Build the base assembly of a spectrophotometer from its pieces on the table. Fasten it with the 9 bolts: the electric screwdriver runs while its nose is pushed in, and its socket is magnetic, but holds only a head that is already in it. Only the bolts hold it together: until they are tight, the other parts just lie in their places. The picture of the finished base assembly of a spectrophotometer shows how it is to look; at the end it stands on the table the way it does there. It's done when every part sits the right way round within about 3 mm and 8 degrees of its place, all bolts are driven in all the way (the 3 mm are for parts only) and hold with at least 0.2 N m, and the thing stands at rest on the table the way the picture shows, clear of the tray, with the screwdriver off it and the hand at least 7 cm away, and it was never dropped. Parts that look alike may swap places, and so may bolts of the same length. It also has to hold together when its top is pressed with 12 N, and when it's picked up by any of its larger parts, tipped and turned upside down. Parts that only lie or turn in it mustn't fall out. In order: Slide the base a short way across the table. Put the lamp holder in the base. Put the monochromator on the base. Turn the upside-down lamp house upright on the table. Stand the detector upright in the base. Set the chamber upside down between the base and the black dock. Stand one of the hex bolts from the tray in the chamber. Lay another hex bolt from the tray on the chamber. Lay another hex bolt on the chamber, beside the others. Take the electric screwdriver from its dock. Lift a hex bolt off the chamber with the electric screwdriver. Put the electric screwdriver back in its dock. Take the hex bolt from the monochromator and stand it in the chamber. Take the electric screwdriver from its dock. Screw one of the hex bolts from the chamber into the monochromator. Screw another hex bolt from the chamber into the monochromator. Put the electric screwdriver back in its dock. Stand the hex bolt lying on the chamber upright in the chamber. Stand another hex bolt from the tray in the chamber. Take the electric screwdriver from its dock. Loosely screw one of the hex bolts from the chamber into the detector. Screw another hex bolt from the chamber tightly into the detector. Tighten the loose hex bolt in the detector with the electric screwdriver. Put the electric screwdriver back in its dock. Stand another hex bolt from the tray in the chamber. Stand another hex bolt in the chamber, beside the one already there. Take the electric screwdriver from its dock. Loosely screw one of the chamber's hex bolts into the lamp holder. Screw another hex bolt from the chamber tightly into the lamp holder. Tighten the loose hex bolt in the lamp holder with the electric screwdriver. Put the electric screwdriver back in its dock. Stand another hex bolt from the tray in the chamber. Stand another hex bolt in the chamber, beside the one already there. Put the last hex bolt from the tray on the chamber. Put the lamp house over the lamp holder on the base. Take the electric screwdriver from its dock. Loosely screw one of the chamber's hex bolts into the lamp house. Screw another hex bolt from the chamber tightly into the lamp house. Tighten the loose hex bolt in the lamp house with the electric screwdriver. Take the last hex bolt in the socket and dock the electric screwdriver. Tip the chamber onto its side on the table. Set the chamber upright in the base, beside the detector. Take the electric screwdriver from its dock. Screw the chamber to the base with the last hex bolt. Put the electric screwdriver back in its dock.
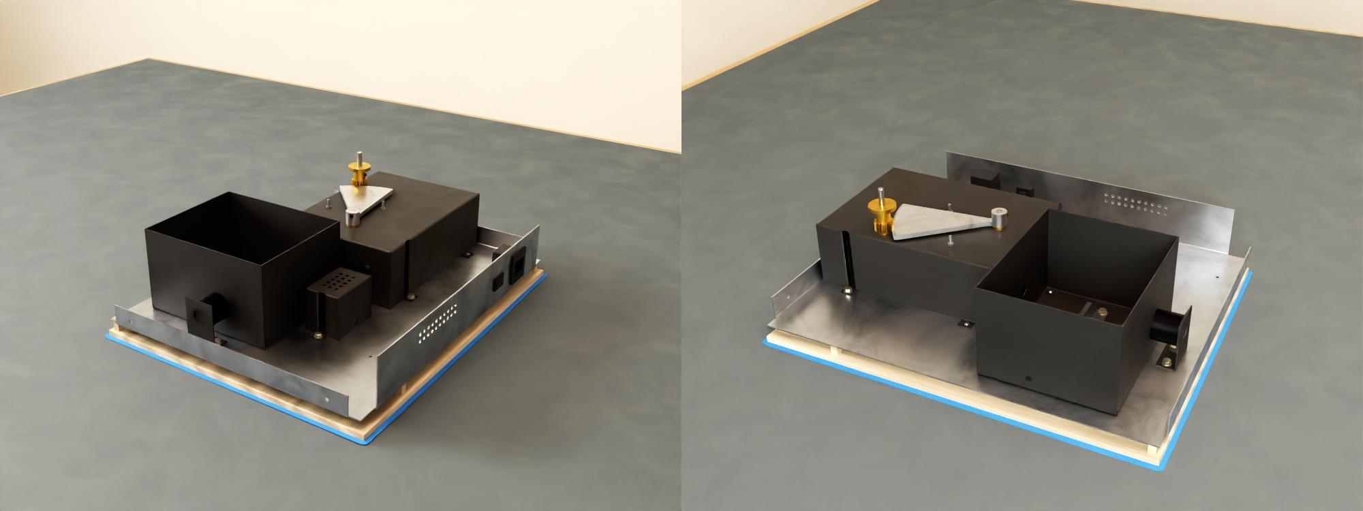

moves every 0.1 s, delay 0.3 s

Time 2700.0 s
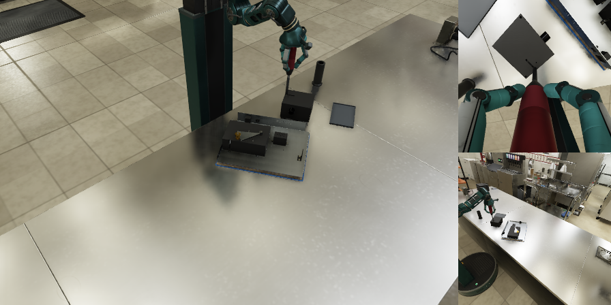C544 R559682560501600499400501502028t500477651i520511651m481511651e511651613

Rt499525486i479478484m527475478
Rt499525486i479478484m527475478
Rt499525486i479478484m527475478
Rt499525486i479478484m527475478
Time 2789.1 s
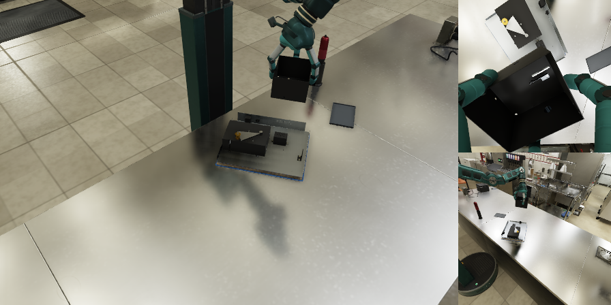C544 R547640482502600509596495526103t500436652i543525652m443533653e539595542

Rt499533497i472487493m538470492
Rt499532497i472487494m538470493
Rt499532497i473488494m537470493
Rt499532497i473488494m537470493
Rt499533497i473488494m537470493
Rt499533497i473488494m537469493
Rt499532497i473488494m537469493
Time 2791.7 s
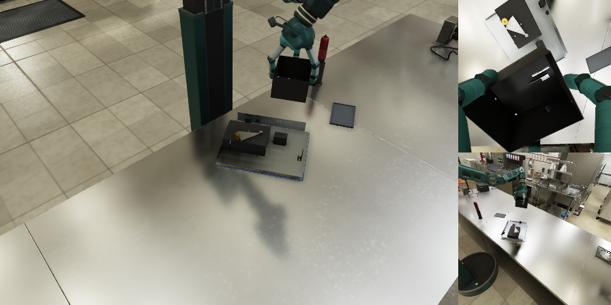C544 R547640482502600509596495526103t500436652i544525652m443533653e539595542

R500516500t499532497i476490495m535468493e500520500
R500520500t499532497i476490495m535468493e500524499
R500523500t499532497i476491495m535468493e500526499
R500527500t499532497i476491495m535468493e500530500
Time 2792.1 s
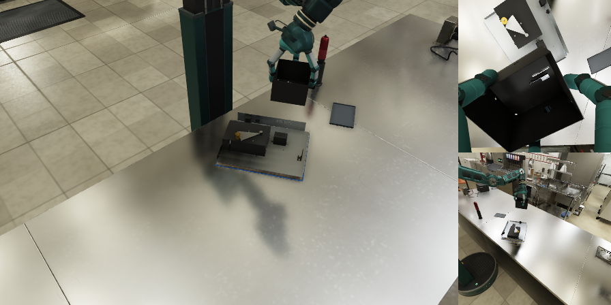C544 R547645482502600509596495526103t500436652i544525652m443533653e538600542

R500530500t499532497i476491495m535468493e500533499
R500533500t499532497i476491495m535468493e501536499
R500535500t499532497i476491495m535468493e501540498
R500535500t499532497i476491495m535467493e501543497
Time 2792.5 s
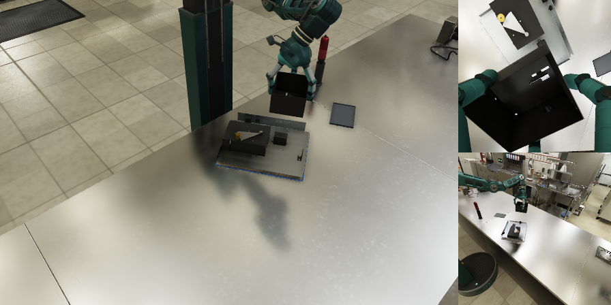C544 R547657482503600508596495526103t500436652i544525652m443533653e538611542

R500535500t499532497i476491495m535467492e502546496
R501535499t499532497i476491495m534467492e502547494
R501534499t499532497i476491495m534467493e503548493
R501531499t499532497i476491495m533468493e504548492
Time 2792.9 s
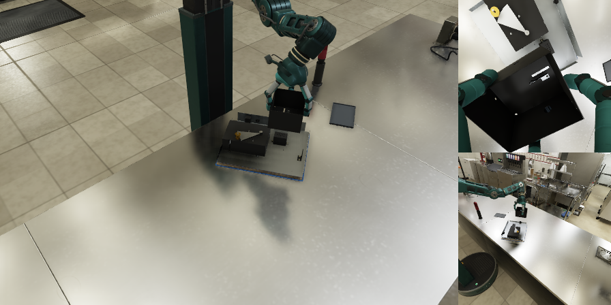C544 R547673482503600507596495526103t500436652i544525652m443533653e538625544

R501527498t499532497i476492495m533467493e504547490
R501524498t499532497i476492495m534467493e504545490
R500521498t499532497i476492495m534467493e504543489
R500516498t499532497i476492495m533467493e504539489
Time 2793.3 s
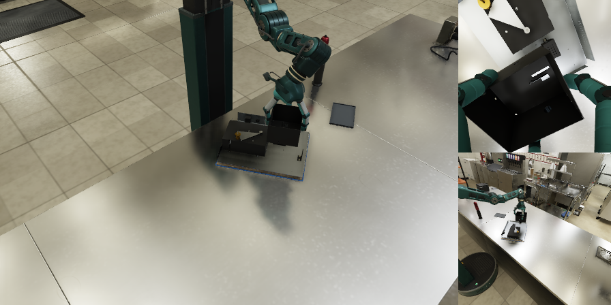C544 R547688482503600507596495527103t500436652i544525652m443533653e538637544

R501511498t499532497i476492495m533467493e504533489
R501506498t499532497i476492496m533467493e504526490
Rt499532497i476492496m533466493e504519491
Rt499532497i476492496m533466493e503513492
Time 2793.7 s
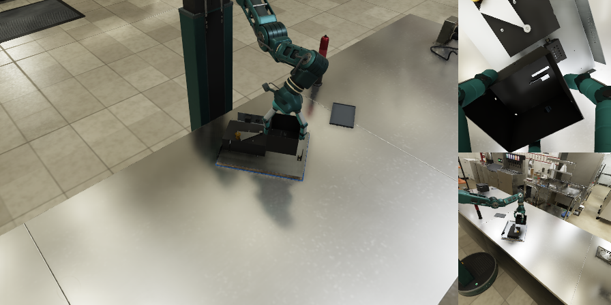C544 R547696482503600507596495526103t500436652i544525652m443533653e538646544

Rt499532497i476492495m533466493e502509494
Rt499532497i476492495m533466493
Rt499532497i476493496m533466493
Rt499532497i477493496m533466493
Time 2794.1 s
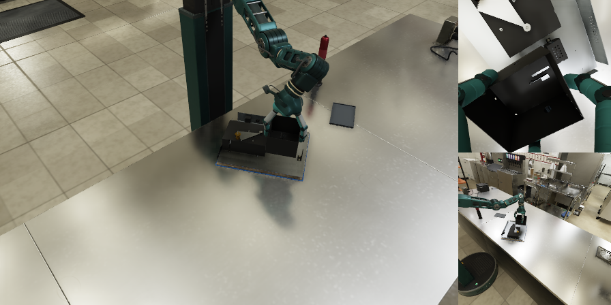C544 R547696482503600508596495526103t500436652i544525653m443533653e538651542

Rt499532497i477493496m533466493
Rt499532497i477493496m532466493
Rt499532497i477493496m532466493
Rt499532497i477493496m532466493
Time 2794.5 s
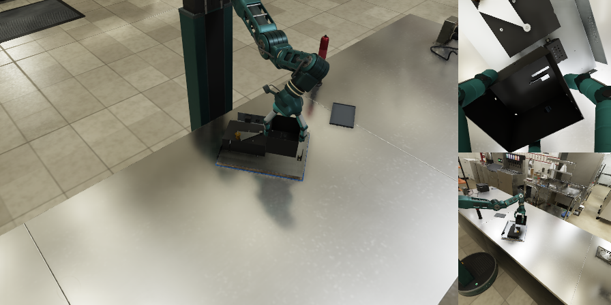C544 R547696482503600509596495526103t500436652i544525653m443533653e538651542

Rt499532497i477493496m533465493
Rt499532497i477493496m533465493
Rt499532497i477493496m532465493
Rt499532497i477493496m532465493
Rt499532497i477493496m532465493
Rt499532497i477493496m532465493
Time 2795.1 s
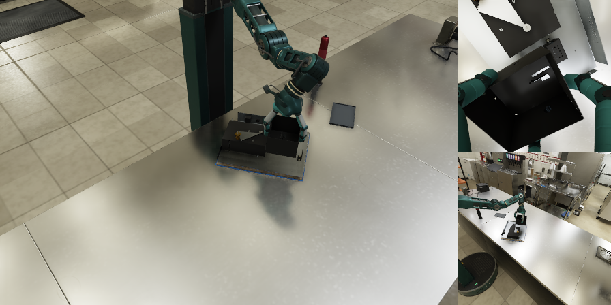C544 R547696482503600509596495526103t500436652i544525653m443533653e538651542

Rt499532497i477494496m532465493
Rt499532497i477494496m532465493
Rt499532497i477494496m532465493
Rt499532497i477494496m532465493
Rt499532497i476494496m532465493
